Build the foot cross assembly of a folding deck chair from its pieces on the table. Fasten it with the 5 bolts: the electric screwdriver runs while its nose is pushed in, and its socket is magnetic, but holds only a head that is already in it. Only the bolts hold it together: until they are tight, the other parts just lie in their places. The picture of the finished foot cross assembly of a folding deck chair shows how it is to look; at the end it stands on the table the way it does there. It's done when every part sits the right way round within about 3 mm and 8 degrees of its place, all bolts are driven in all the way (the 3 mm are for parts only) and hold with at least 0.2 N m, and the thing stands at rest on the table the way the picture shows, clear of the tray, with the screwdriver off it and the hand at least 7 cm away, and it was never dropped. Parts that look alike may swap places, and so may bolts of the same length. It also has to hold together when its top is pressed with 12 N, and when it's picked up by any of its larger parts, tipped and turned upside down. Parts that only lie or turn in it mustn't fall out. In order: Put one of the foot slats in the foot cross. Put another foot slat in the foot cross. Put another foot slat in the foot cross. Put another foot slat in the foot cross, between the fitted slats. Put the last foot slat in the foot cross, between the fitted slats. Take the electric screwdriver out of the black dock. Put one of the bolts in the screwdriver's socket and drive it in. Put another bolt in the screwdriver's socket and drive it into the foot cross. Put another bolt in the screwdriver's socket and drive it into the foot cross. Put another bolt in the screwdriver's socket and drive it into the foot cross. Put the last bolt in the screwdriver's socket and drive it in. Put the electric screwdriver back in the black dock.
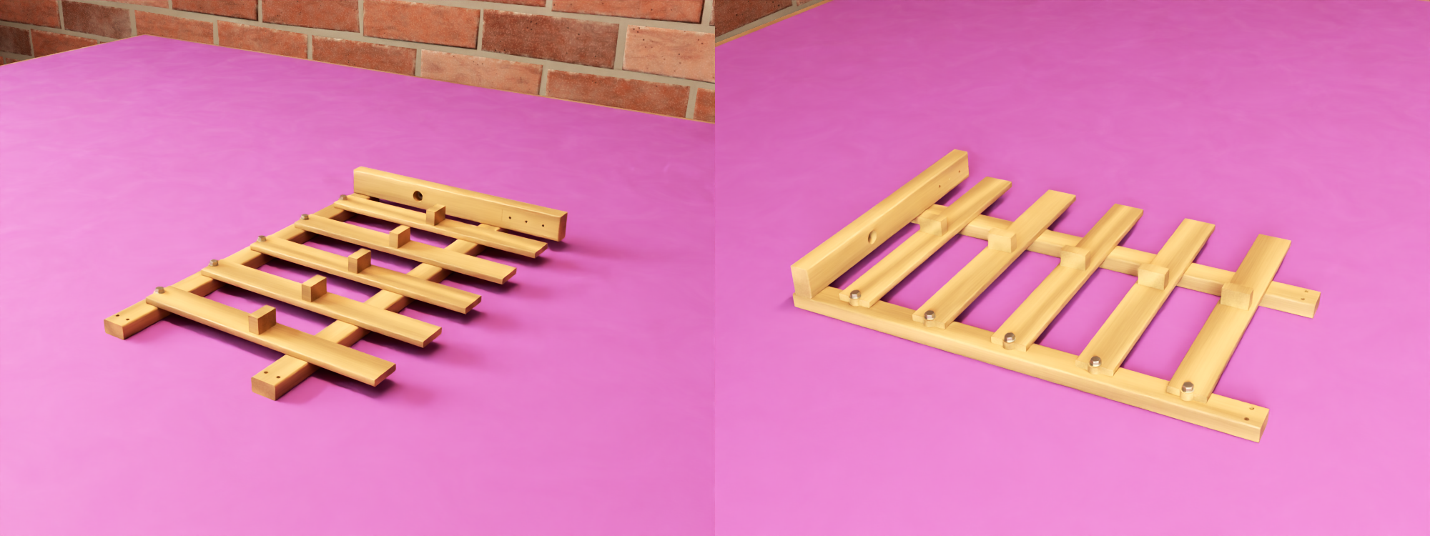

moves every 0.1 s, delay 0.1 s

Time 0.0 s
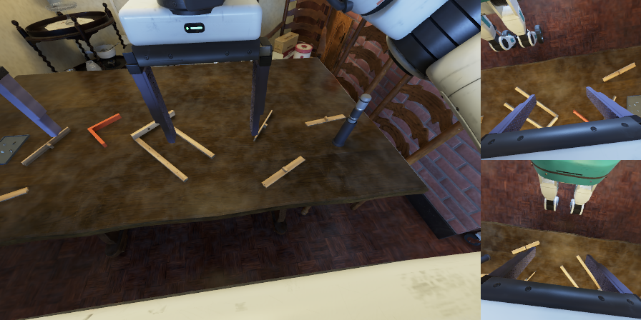C553 R489553304502600503401502488128e557517309 L387564315502600498401502486128e376494241 E493553

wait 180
R500495500 L500495500
R500487500e500487500 L500487500e500487500
R500479500e501478500 L500479500e499477500
R500476500e501475501 L500476500e499473500
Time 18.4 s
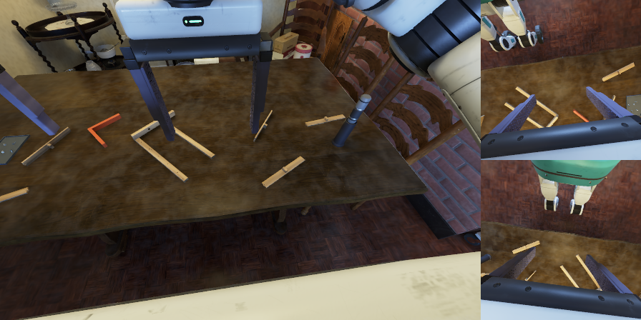C553 R489552304502600502401502488128e556516308 L387563315503600498401502486128e376493241 E493553

R500477500e500477501 L500477500e498475501
R500481500e500480501 L500481500e498479501
R500488500 L500489500
hold
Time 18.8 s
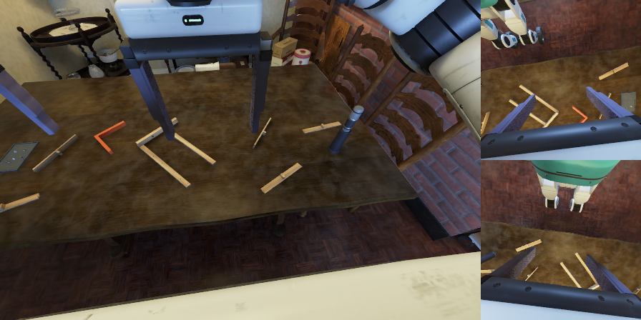C553 R489552304502600503401502488128e556516308 L387563315502600498401502486128e376493241 E493553

hold
hold
hold
L500499500
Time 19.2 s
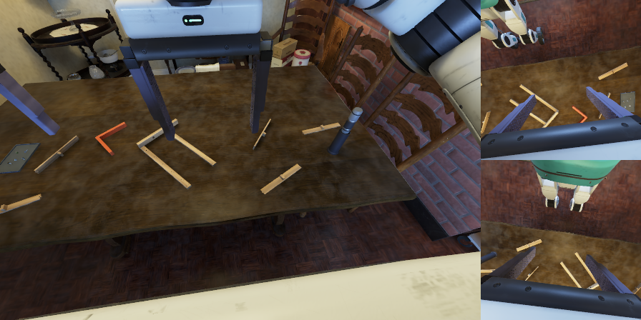C553 R489552304502600503401502488128e556515308 L387563315503600498401502486128e376493241 E493553

hold
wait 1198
R502504502500499500495
R507511504500498500500e512498500
R513519508500496500485e522496499
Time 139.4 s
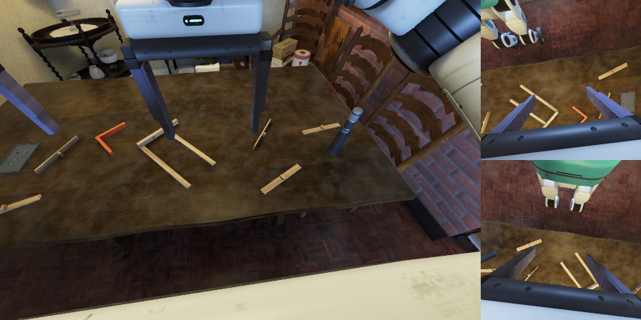C553 R489552304502600503401502488128e557516308 L387562315503600498401502486128e377493241 E493553

R520526512500494500500e529498498
R524533515500493500481e533499497
R526537518500493500500e533504497
R526539518500493500487
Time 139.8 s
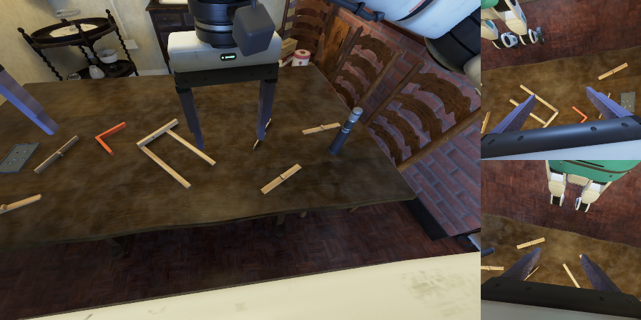C553 R497564309502600503402502480101e569515307 L387562315503600498401502486128e377493241 E493553

R527540516500492500500
R527540517500492500488
R528540517500492500500
R528539517500492500488
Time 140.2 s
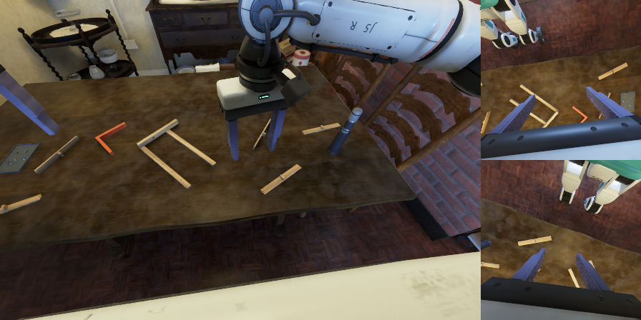C553 R510582317501600503405502468076e582524306 L387563315503600498401502486128e376493241 E493553

R526538518500492500500e521516493
R526538518500492500488
R527539518501492500500
R527540518501492500487
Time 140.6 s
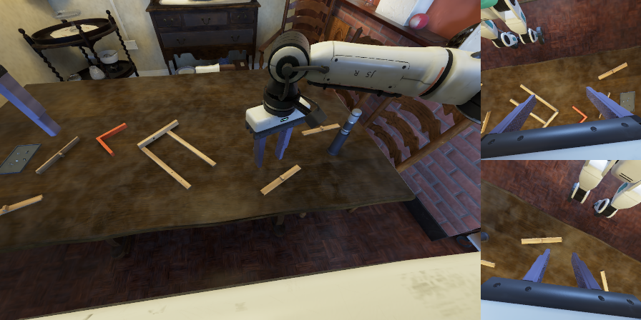C553 R522600326501600502410502456052e592533303 L387564316503600499401502486128e376494241 E493553

R527540518501492500500
R526540516500493499489
R523538514500494500500
R517536511501495500500
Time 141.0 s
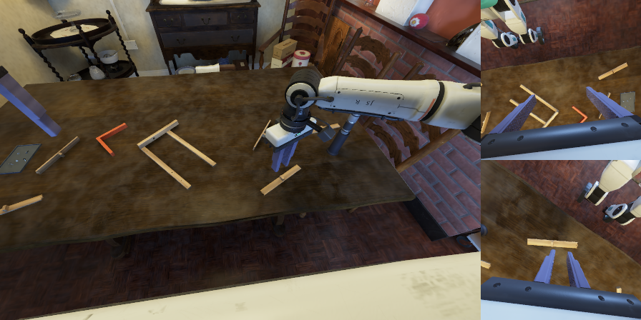C553 R534618333501600502416502445028e598541299 L387564315503600498401502486128e376494241 E493553

R510534507501497500500
R505528503
R502521501
R500513500
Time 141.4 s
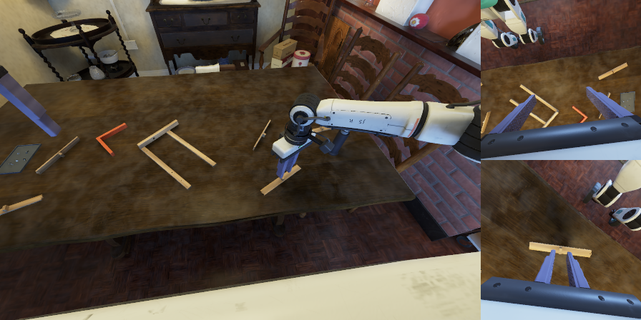C553 R539633337500600503419502441028e598548298 L387564315503600498401502486128e376494241 E493553

hold
hold
R500500500500499500500
hold
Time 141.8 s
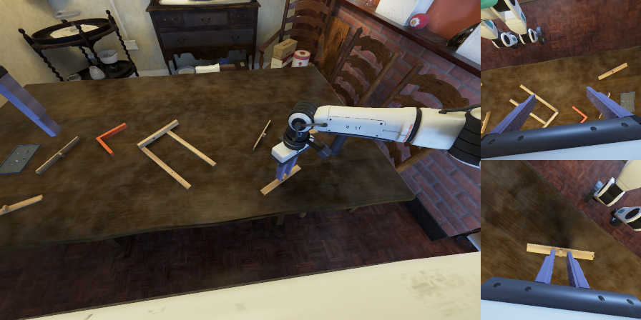C553 R539637337500600503419502441028e598549298 L387564315502600498401502486128e376493241 E493553

hold
hold
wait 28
R500504500
R500509500
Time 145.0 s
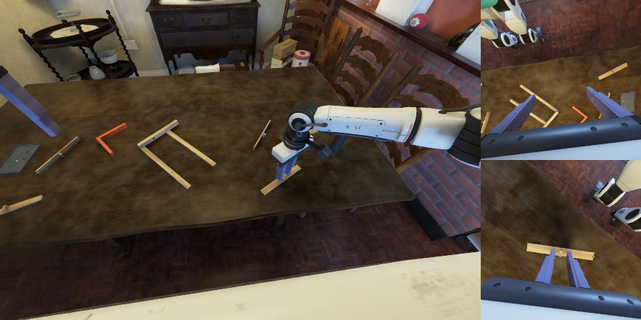C553 R539637337500600503420502441028e598549298 L387564315502600498401502486128e376494241 E493553

R501511500
R501510501
R500506500
R500502500
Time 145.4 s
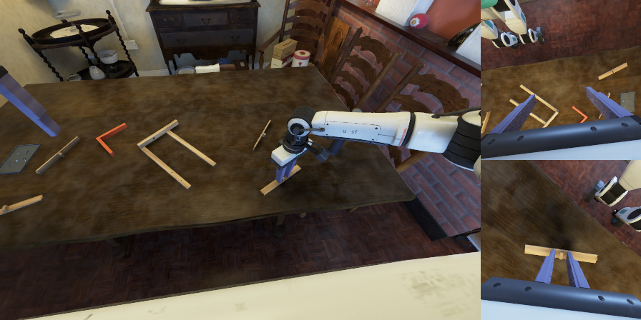C553 R540641337500600503420502441028e597551298 L387564315502600498401502486128e376493241 E493553

hold
R500500500500501500472
hold
hold
hold
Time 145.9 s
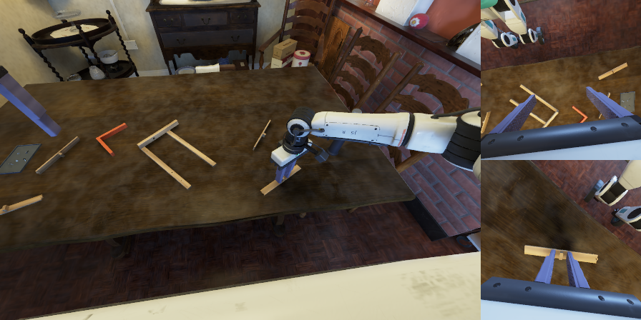C553 R540642337500600503419502441028e597551298 L387564315502600498401502486128e376494241 E493553

hold
hold
hold
hold
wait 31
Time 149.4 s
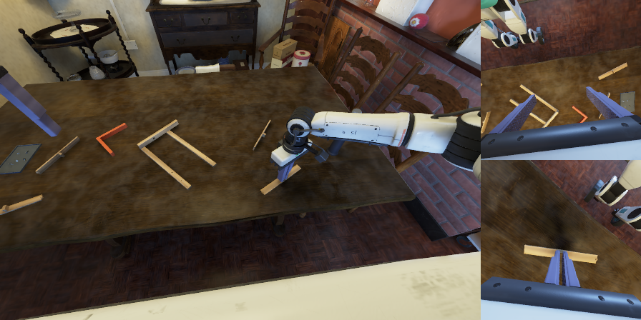C553 R540642337500600503419502441007e597551298 L387564315502600498401502486128e376494241 E493553

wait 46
R500499500
R500492500
R499483499
R495473498500499500500
R490466496
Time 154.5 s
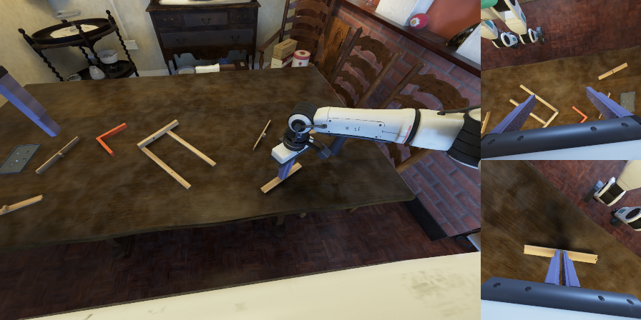C553 R539636337500600503419502441007e598550298 L387564315502600498401502486128e376493241 E493553

R478468491500498500500
R465476484499497500500
R458484481499496499500
R456489479500495500500
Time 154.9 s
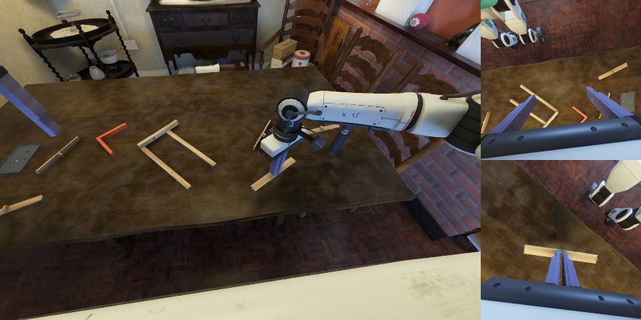C553 R527624332500600503421502438007e595545301 L387564315502600498401502486128e376493241 E493553

R456489479500496500500
R455488480500496500500
R455489480500495501500
R455490480500495501500
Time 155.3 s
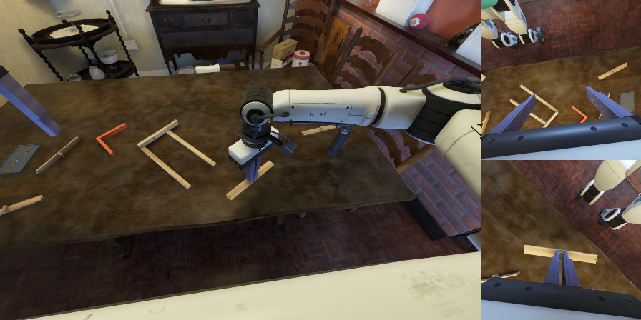C553 R507619323501600503426503433007e580544306 L387564315502600498401502486128e376493241 E493553

R456490480499496501500
R455491481500496500500
R455491482500496500500
R456491482500496501500
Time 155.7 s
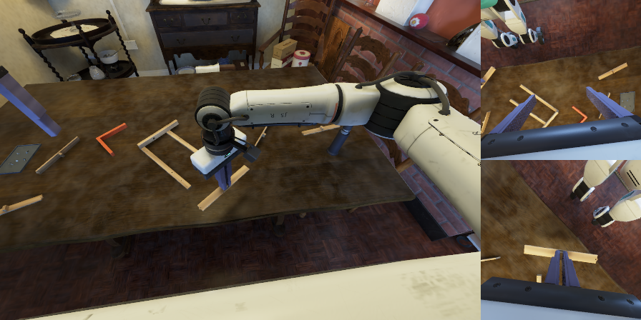C553 R487615314500600503431502428007e562543309 L387564315502600498401502486128e376493241 E493553

R461492482500496501500
R467493484500497501500 L500500500
R475494488500497501500
R482495492
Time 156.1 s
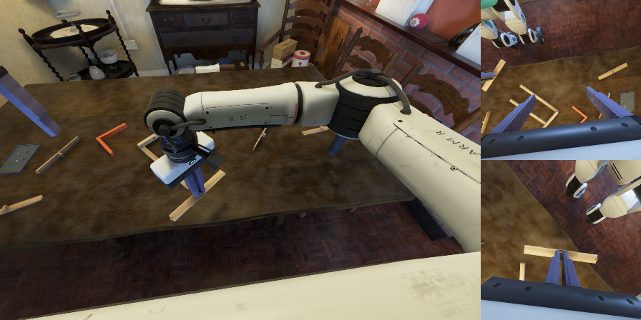C553 R471611307500600503435502424007e545542309 L387564315502600498401502486128e376493241 E493553

R491497496
hold
R500500500
hold
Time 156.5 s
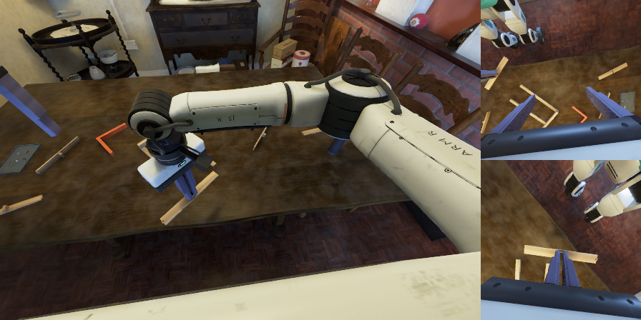C553 R467610305499600503436502424007e541541308 L387564315502600498401502486128e376494241 E493553

hold
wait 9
B504500500
B515500500
R500501501500500499500 B530500500
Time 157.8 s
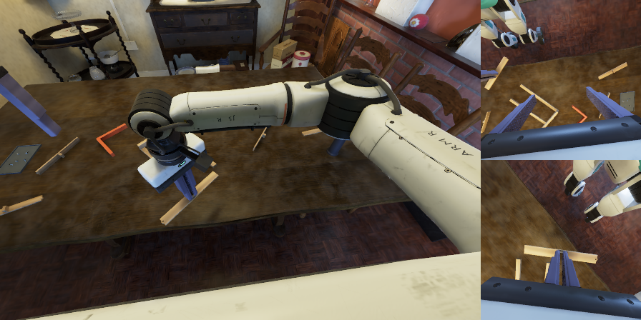C552 R467610306499600503436502424007e541542308 L387563316502600499401502486128e376494241 E493553

B543500500
B552500500
B557500499
B558500499
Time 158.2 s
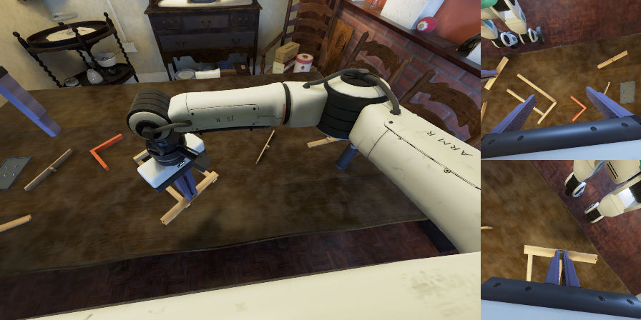C553 R467610306500600503435502424007e541541304 L387564315502600499401502486128e377494238 E493553

B554500500
B547500500
B536500500
B523500500
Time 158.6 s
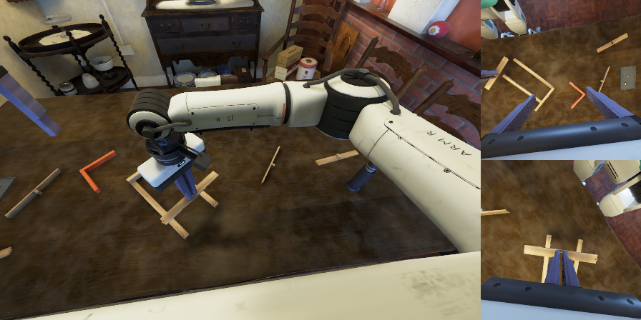C553 R467610305500600503435502424007e541541305 L387564315503600498401502486128e377493238 E493553

hold
hold
hold
hold
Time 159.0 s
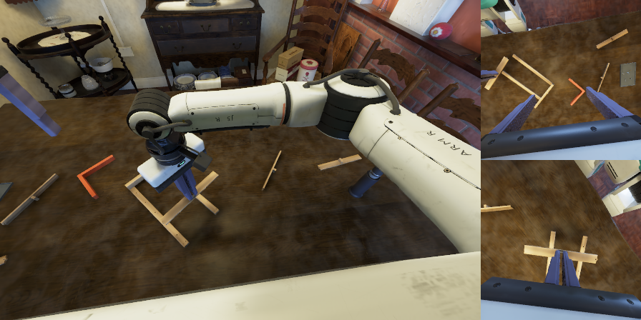C552 R467610305500600503436502424007e540542308 L387564316502600498401502486128e376494241 E493553

hold
hold
hold
hold
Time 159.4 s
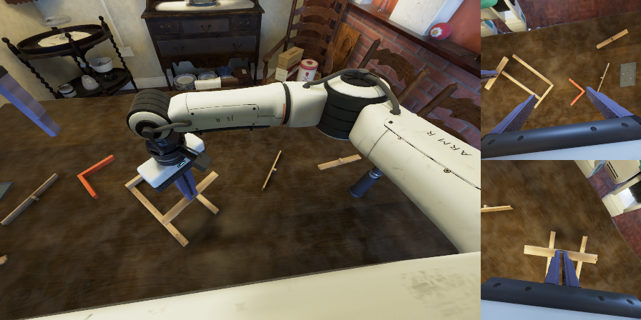C553 R467610305500600503436502424007e540541308 L387564315502600498401502486128e376494241 E493553

hold
hold
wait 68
R500507500
R500515500
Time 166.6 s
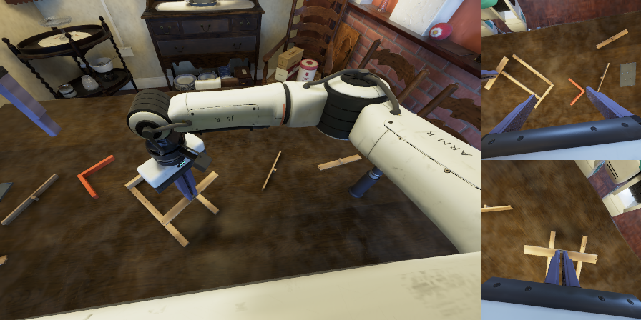C553 R467610305500600503436502424007e540541308 L387564315502600498401502486128e376494241 E493553

R500524501
R501530501
R500530500500500501500
R499529499
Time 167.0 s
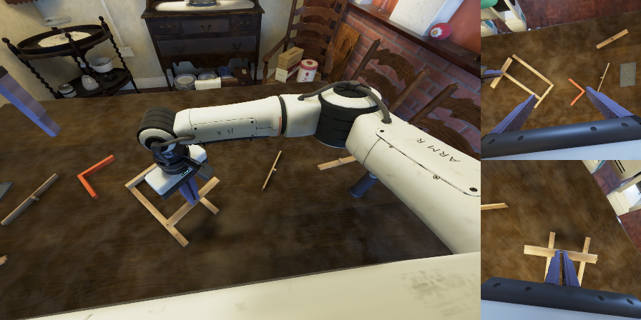C553 R467620306500600503436502424007e540546307 L387564315502600498401502486128e376494241 E493553

R499528499
R499527499
R500523500
R500517500
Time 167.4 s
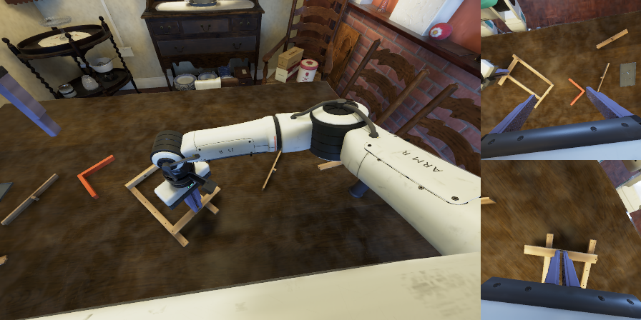C553 R467633305500600503436502424007e539553305 L387564315502600498401502486128e376494241 E493553

R500510500
hold
hold
hold
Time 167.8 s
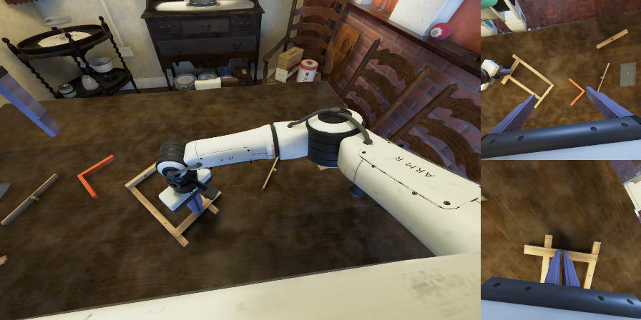C553 R467638305499600503436502424007e539555304 L387564315502600498401502486128e376494241 E493553

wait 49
R501501500
hold
R501501500
R501501500
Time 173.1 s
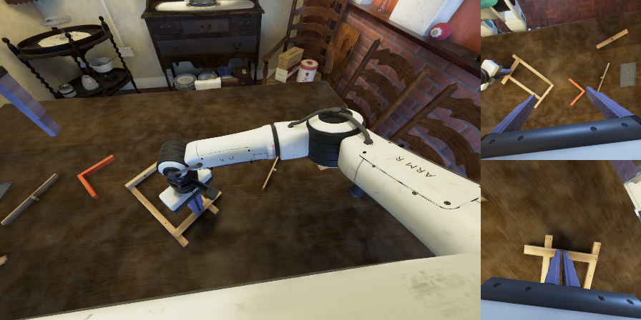C553 R467638305499600503436502424007e539555304 L387564315502600498401502486128e376494241 E493553

R501502500
R500503500
hold
R500503500
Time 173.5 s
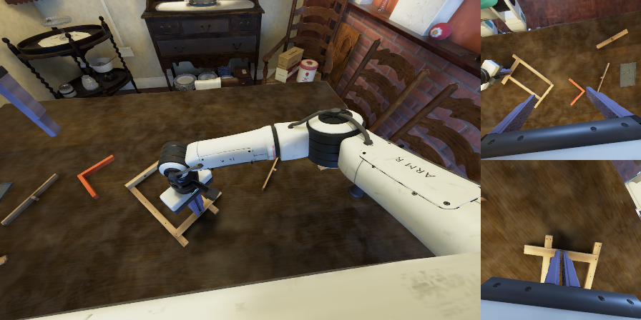C553 R467639305499600503436502424007e539556304 L387564315502600498401502486128e376494241 E493553

hold
R501503500
hold
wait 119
R500503501500500499515
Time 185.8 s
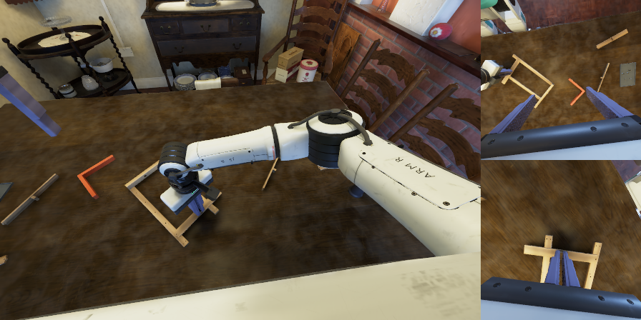C553 R467639305499600503436502423007e539556304 L387564315502600498401502486128e376494241 E493553

hold
hold
hold
R500499499
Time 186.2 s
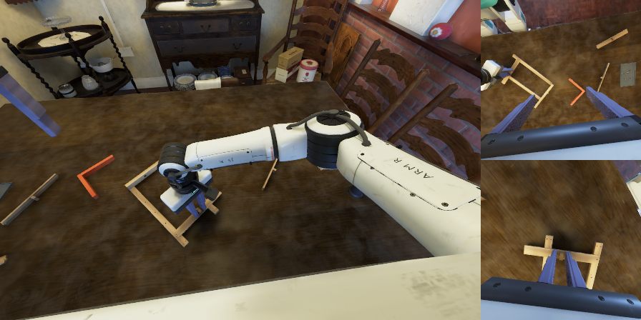C553 R468640306500600503436502424022e539556304 L387564315503600498401502486128e376493241 E493553

R500492499
R500484500
R502474501
R507467502500502500504
